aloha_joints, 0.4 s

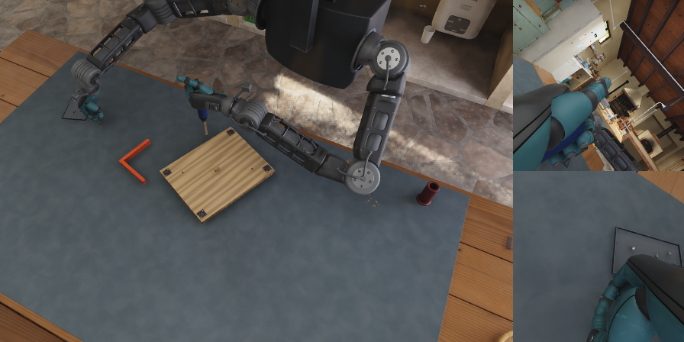R joints 35 71 -44 75 -115 72 -96, 507 -596 33, 2 43 -90, 16 -89 -42, 0, tips 18 39 106, 19 51 108, 7 44 67, -11 42 60. L joints 47 19 -68 116 48 -17 96, 346 -222 341, -47 -88 4, -88 47 -4, 0, tips 65 -96 79, 22 -37 73, 5 -37 74, -11 -35 72. Torso joints 306. Base. Camera 940 442 1172, -44 -32 -84, -58 81 0
[0.816, 0.337, -1.195, 2.033, 0.833, -0.289, 1.667, 0.00, 0.065, -0.096, 0.079, 0.022, -0.037, 0.073, 0.005, -0.037, 0.074, -0.011, -0.035, 0.072, 0.604, 1.241, -0.771, 1.311, -2.013, 1.256, -1.675, 0.00, 0.018, 0.039, 0.106, 0.019, 0.051, 0.108, 0.007, 0.044, 0.067, -0.011, 0.042, 0.060, 0.306, 0.000, 0.000, 0.000]

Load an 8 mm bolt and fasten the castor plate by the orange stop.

[0.820, 0.337, -1.194, 2.034, 0.833, -0.294, 1.668, 0.00, 0.064, -0.096, 0.079, 0.022, -0.039, 0.069, 0.005, -0.040, 0.068, -0.011, -0.037, 0.069, 0.587, 1.226, -0.732, 1.358, -1.811, 1.402, -1.486, 0.00, 0.018, 0.040, 0.106, 0.020, 0.049, 0.106, 0.007, 0.044, 0.068, -0.011, 0.042, 0.060, 0.306, 0.000, 0.000, 0.000]
